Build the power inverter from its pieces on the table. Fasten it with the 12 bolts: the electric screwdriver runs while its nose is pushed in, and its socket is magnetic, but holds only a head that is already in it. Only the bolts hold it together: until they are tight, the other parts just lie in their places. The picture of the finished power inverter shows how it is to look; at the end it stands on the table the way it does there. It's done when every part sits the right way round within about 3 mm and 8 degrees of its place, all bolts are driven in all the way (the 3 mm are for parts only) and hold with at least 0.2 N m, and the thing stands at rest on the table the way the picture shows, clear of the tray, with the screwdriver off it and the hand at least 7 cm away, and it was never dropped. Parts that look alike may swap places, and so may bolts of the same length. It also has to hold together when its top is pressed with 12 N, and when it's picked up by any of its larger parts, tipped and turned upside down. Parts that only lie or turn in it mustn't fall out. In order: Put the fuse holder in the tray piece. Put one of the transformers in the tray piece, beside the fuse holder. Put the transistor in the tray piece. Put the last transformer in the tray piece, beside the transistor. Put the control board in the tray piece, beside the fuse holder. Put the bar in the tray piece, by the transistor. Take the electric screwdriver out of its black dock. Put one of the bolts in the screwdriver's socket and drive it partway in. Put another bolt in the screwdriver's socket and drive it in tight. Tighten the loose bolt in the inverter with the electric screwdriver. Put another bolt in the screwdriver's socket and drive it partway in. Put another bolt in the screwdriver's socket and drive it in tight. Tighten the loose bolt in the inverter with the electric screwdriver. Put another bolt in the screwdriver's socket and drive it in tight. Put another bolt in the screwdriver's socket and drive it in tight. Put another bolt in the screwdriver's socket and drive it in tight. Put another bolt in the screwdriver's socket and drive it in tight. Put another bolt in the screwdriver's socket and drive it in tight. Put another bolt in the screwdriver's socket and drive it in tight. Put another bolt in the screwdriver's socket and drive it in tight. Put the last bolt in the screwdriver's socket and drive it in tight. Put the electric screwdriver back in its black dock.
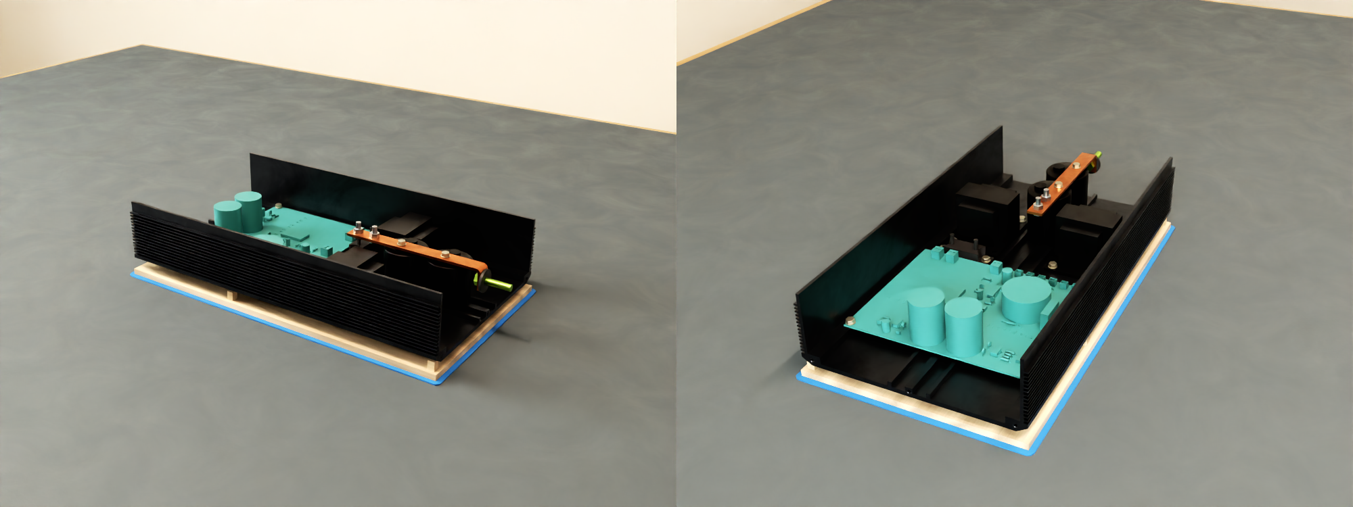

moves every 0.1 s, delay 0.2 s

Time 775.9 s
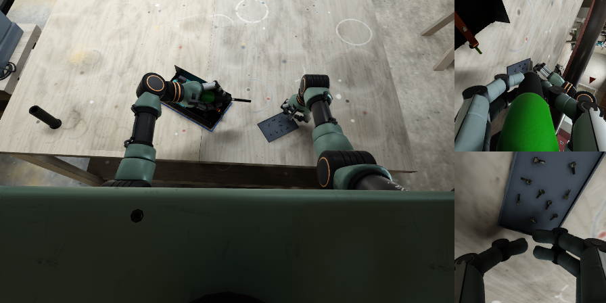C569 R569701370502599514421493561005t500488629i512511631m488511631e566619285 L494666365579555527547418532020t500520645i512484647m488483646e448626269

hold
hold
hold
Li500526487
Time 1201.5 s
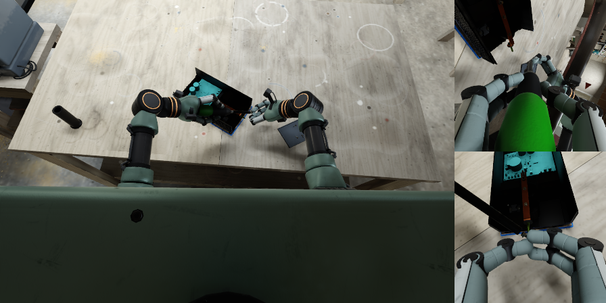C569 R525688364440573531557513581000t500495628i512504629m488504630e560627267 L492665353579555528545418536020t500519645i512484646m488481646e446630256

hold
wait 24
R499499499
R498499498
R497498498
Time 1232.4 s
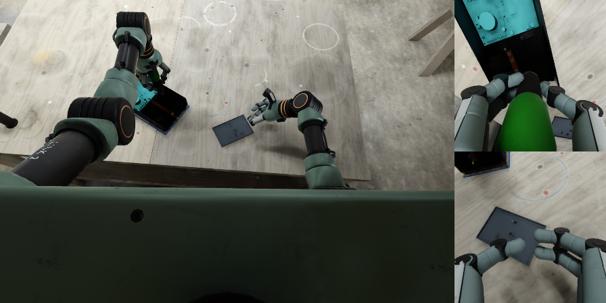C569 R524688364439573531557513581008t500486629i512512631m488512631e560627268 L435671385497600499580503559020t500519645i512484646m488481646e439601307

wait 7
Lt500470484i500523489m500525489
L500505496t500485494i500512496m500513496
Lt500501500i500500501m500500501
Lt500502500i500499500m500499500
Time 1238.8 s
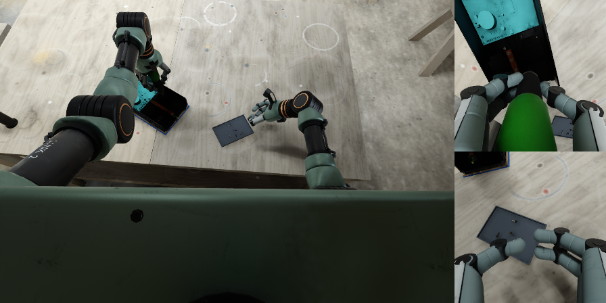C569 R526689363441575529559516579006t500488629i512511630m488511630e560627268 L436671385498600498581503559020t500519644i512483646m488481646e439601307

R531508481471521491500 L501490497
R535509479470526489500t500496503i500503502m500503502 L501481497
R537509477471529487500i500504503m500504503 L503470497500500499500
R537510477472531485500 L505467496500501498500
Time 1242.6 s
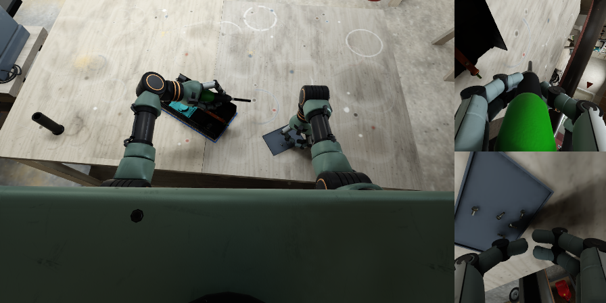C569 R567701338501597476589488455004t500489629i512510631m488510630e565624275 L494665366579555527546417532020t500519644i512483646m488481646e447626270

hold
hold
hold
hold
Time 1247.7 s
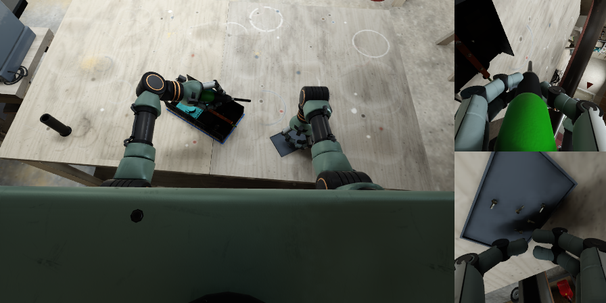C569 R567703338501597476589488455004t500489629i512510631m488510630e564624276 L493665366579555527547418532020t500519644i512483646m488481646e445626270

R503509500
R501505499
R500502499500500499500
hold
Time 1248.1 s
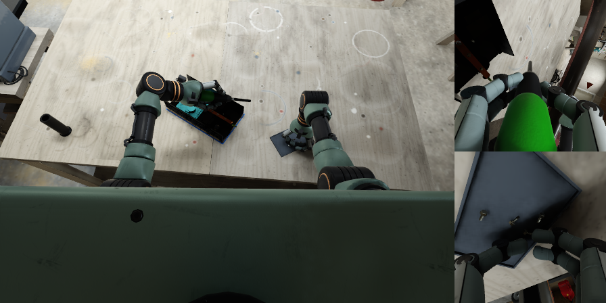C569 R569709338500597475588488454004t500489629i512510631m488510630e565623278 L493665366579555527547418532020t500519644i512483646m488481646e445626270

R499499499500500500500
hold
R500499499
hold
R500500499
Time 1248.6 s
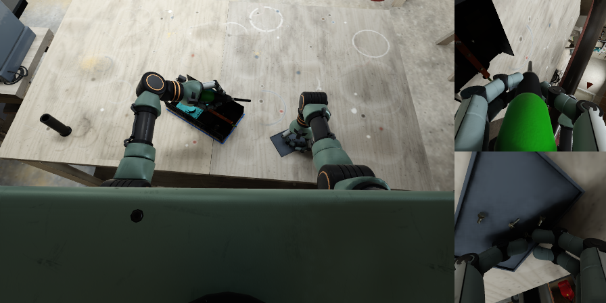C569 R569709338501597475588487454004t500489629i512510631m488510630e565622279 L493665366579555527547418532020t500519644i512483646m488481646e445626270

R500502499
R500503499
R500502499t500501500i500499500m500499500
Rt500505501i500496501m500495500
hold
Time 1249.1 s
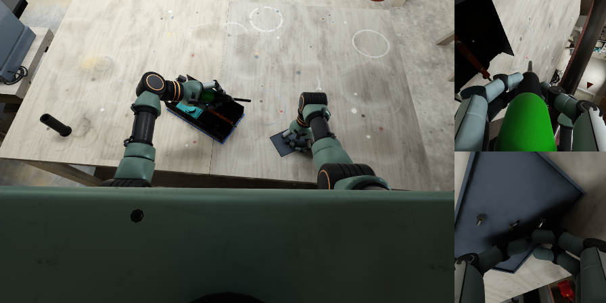C569 R569710339501597475588487454004t500489629i512510630m488510630e565622280 L493665366579555527547418532020t500519644i512483646m488481646e446626271

R500501498t500504501i500496501m500495500
Rt500499500i500501501m500499500
Rt500502498i500498499m500498498
Rt500505496i500496498m500496497
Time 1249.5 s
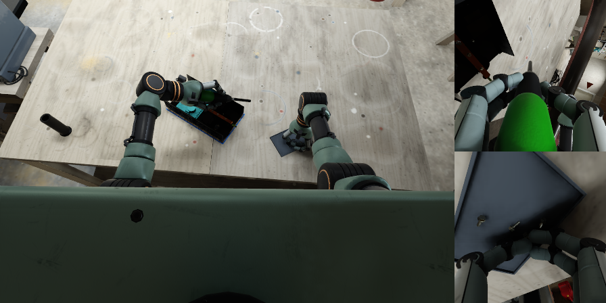C569 R569710339501597475588487454000t500494629i512506630m488505631e565622280 L493665366579555527547418532020t500519644i512483646m488481646e445626271

Rt500507496i500495498m500495497
Rt500503499i500498500m500497499
Rt500500501i500499501m500499500
R499499498
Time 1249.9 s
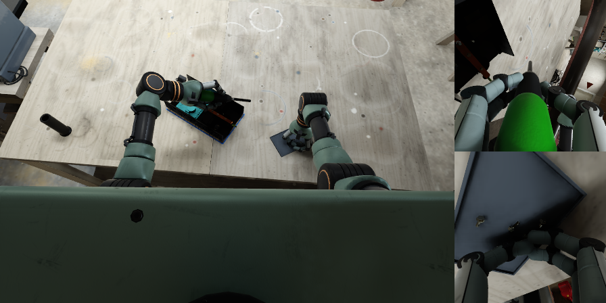C569 R569711339501597475588487454000t500496627i512505628m488504629e565622280 L493665366579555527547418532020t500519644i512483646m488481646e445626270

R499497498t500501500
R499493498
R499487499
R499481499
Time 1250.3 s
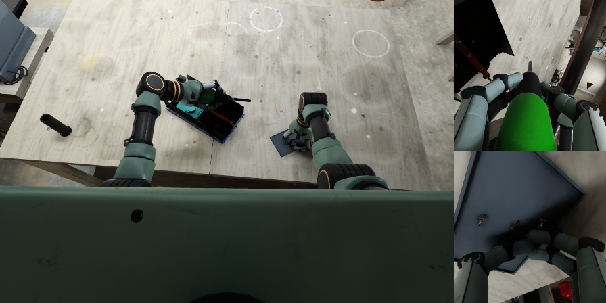C569 R569710338501597475588487454000t500495629i512505630m488504630e565622279 L493665366579555527547418532020t500519644i512483646m488481646e445626270

R500479499
R501478499
R500485499
R500494498
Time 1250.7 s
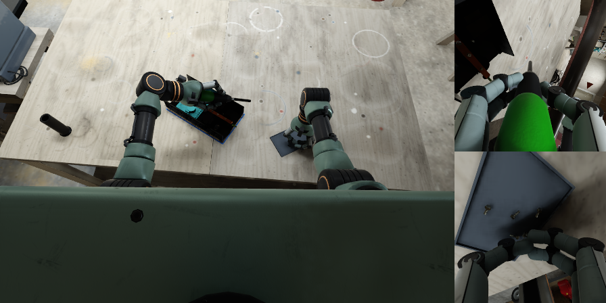C569 R569702339501597475588487454000t500495629i512505630m488504630e565624275 L493665366579555527547418532020t500519644i512483646m488481646e445626270

hold
R500499499
hold
hold
hold
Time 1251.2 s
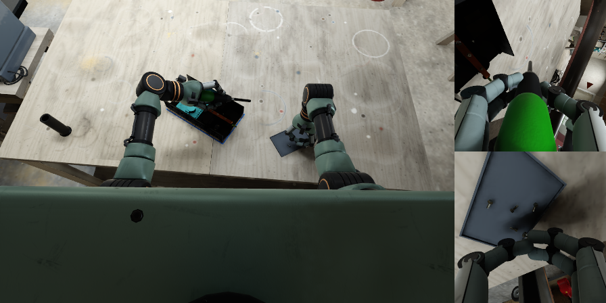C569 R569700338501597475588487454000t500495629i512505630m488504630e565624275 L493665366579555527547418532020t500519644i512483646m488481646e445626270

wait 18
Lm500528486
hold
hold
hold
hold
hold
hold
hold
hold
hold
hold
hold
hold
hold
Li500526488
hold
hold
hold
hold
hold
hold
hold
hold
hold
R499499500501499501500
R496498503502495504500
R492496508504490507500
R485495517508482513500
R478495524513474519500
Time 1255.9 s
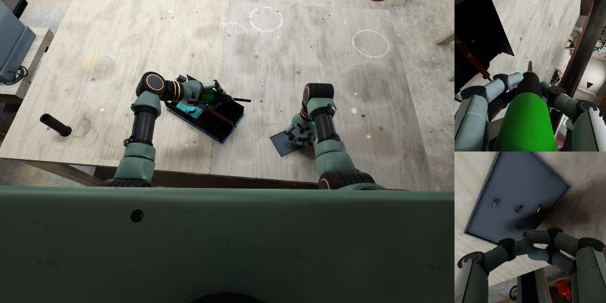C569 R567699340497597478592494461000t500495629i512505630m488504630e565624275 L493665366579555527547418532020t500519644i512483646m488481646e445626270

R475495528517470521500
R473494531520468521500
R471493533524468520500
R470493532527469518500
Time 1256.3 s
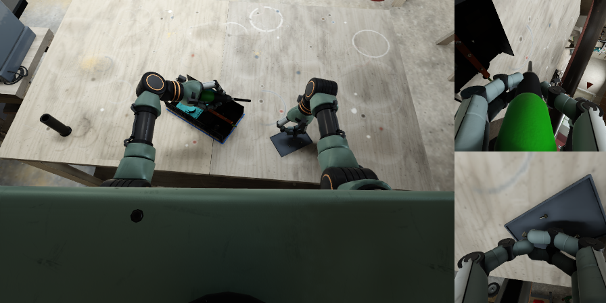C569 R556697353474596494596526506000t500495628i512505630m488504630e567622279 L493665366579555527547418532020t500519644i512483646m488481646e445626270

R469491533530471515500 Lt500471486
R468491533532474512500
R469492532532479509500
R473494528528483506500
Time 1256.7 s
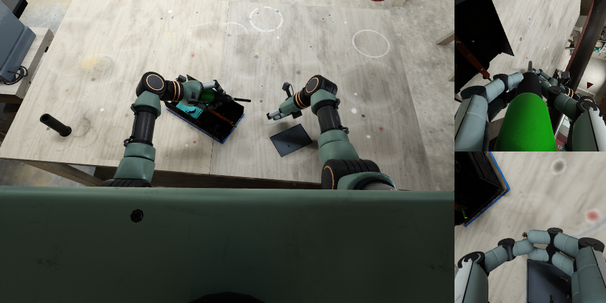C569 R541694369450585516575532558000t500495628i512505630m488504630e566620282 L493665366579555527547418532020t500519645i512483646m488481646e445626270

R481495518520489503500
R489497509512495502500
R496498502505498501500
R499498500502499500500
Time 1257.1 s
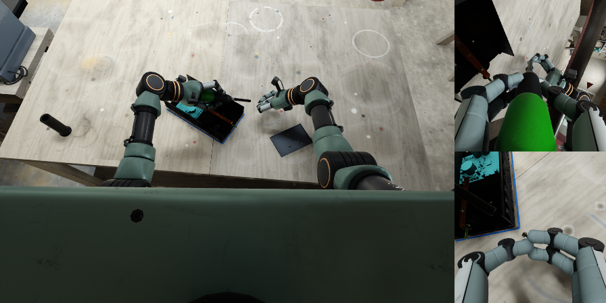C569 R533693378441574531561516578000t500495628i512505630m488504630e564619285 L493665366579555527547418532020t500519645i512483646m488481646e446626270

R500498499
hold
hold
hold
hold
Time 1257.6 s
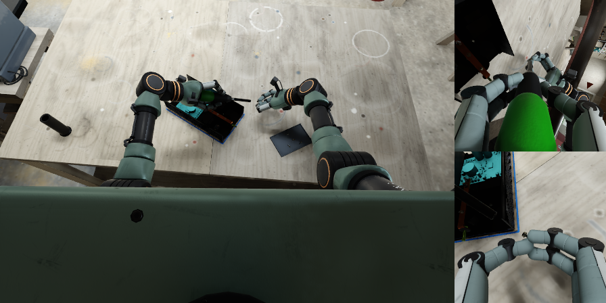C569 R532692378441574532560514579000t500495628i512505630m488504630e564619285 L493665366579555527547418532020t500519645i512483646m488481646e445626270

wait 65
R498497498 L499498499499499500500
R495495496 L499498499497498499500
R490493495 L500498499495497498500
R487491493 L500498499493495497500
R487491494501499501500 L499498498491494497500
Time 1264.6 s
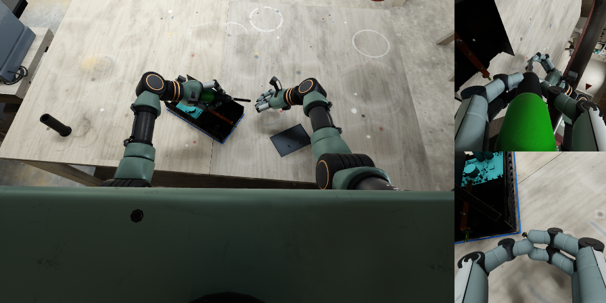C569 R530691378441574532560514578000t500495628i512505630m488504630e563620283 L493665366579555527545418537020t500519645i512483646m488481646e445626270

R490492495 L499499498491494497500
R493493497 L500499499493495498500
R496496497 L500499499495497499500
R498498498 L500498499
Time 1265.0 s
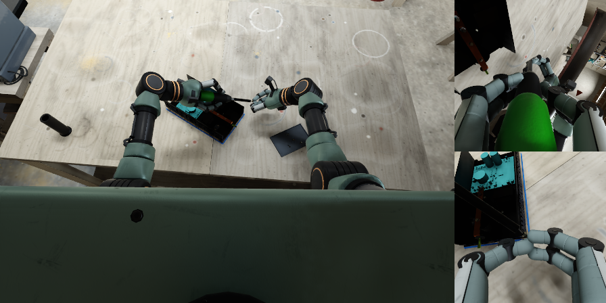C569 R526688376440573532560514579000t500495628i512505630m488504630e561622280 L493665366579555527537422550020t500519645i512483646m488481646e445626271

L500498499
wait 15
Lm500528485
hold
hold
Li500525488
hold
hold
hold
hold
R499498498
hold
R498498499
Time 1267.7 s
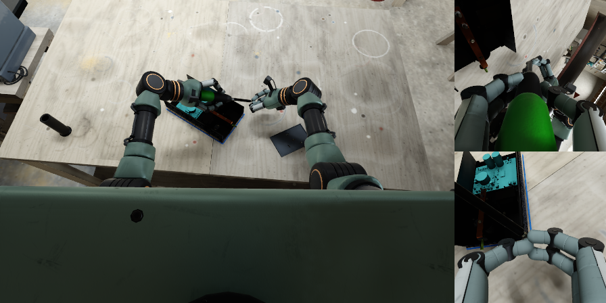C569 R525688376440573532559514579000t500495628i512505630m488504630e560622280 L493665366579555526537423552020t500519645i512483646m488481646e445626271

hold
R499498499
R499499498t500502499i500498499m500498499
hold
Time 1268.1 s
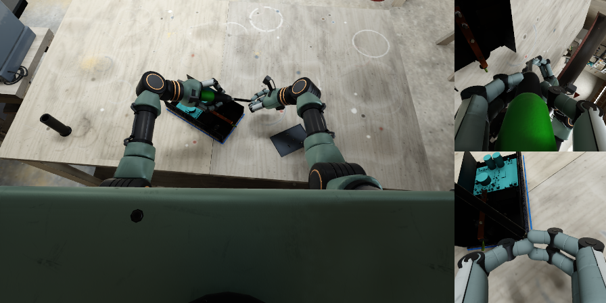C569 R525687376440573532559514579000t500495628i512505630m488504630e560622280 L493665366579555526537423552020t500519645i512483646m488481646e445626271

hold
R499499499
hold
R500497499
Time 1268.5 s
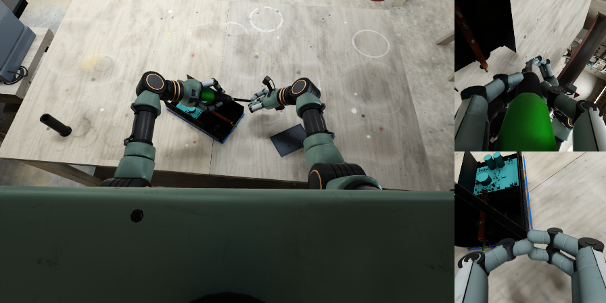C569 R524687376440573532560514579000t500495628i512505630m488504630e560622280 L493665366579556526537423552020t500519645i512483646m488481646e445626271

hold
R500497499
R500497499
hold
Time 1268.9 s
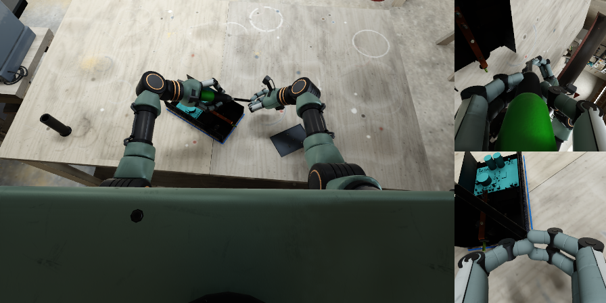C569 R524687376440573532559514579000t500496628i512505630m488504630e560622279 L493665366579555526537423552020t500519645i512483646m488481646e445626271

Lm500528486
hold
R499499498t500502498m500497499
Rt500503498i500497499
hold
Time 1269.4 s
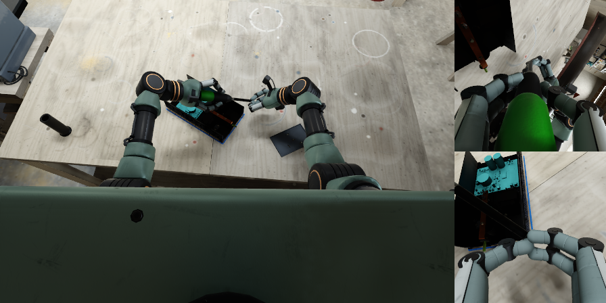C569 R524687376440573532559514579000t500496628i512505630m488504630e560622279 L493665366579555526537423552020t500519645i512483646m488481646e445626271

Rt500501499i500498499m500498499
hold
Rt500502499
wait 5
R501499499t500501500i500499500m500499500
R501500499
R502500500
R502500500t500501500
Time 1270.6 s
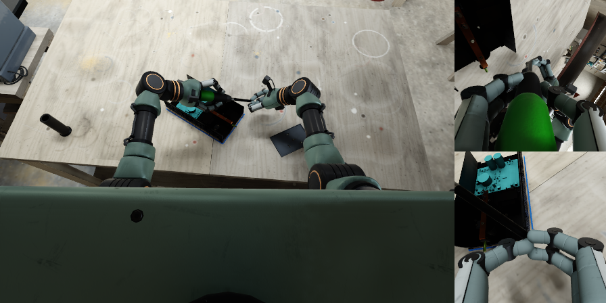C569 R524687376440573532559514579000t500495629i512505630m488504630e560622279 L493665366579555526537423552020t500519645i512483646m488481646e445626271

R503500500
Rt500500499m500499500
R501500499
hold
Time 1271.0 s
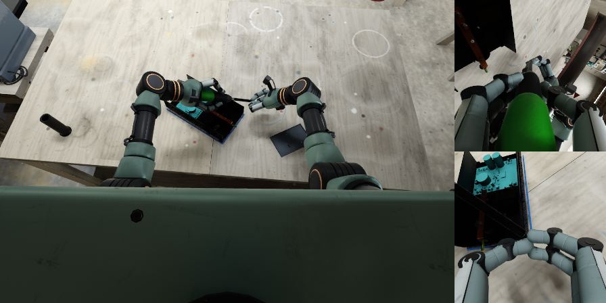C569 R525687376440573532559514579000t500495629i512505630m488504631e560622280 L493665366579555526537423552020t500519645i512483646m488481646e445626271

Ri500501500
Rt500501500
hold
hold
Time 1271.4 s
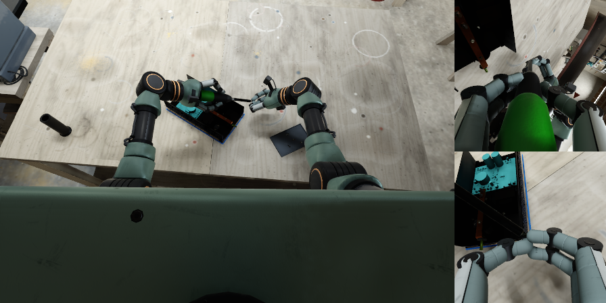C569 R525688376440573532559514579000t500495629i512505630m488504631e560622280 L493665366579555526537423552020t500519645i512483646m488481646e445626271

Rm500500499
hold
Ri500499500
hold
Rm500499500
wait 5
R500499499t500499500i500501500
Rt500497500i500503500m500502500 L498496498
Rt500494500i500506500m500506500 L495494497
Rt500493500i500507500m500508500 L491491497500500501500
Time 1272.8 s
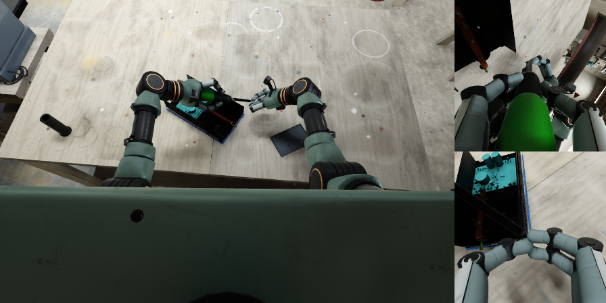C569 R525688376440573532559514579000t500494629i512506630m488504631e560622280 L493665366579555526537423552020t500519645i512483646m488481646e445626271

L486486499500501503500
L479479502499502508500
L471474507498503513500
L464471513497505519500
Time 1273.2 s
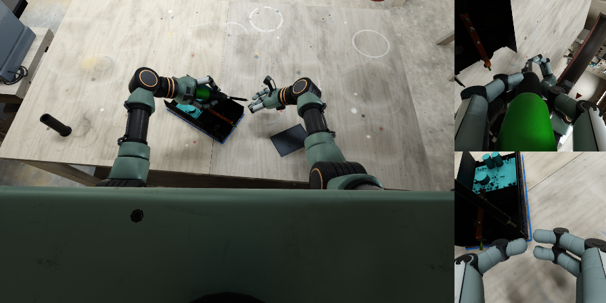C569 R525688376440573532559514579007t500487629i512512630m488512631e560622280 L487660366576560525542426552020t500519645i512483646m488481646e442626271

L461473516497505522500
R500499499 L460477517496504523500
L461484515495504523500
L460488515495503524500
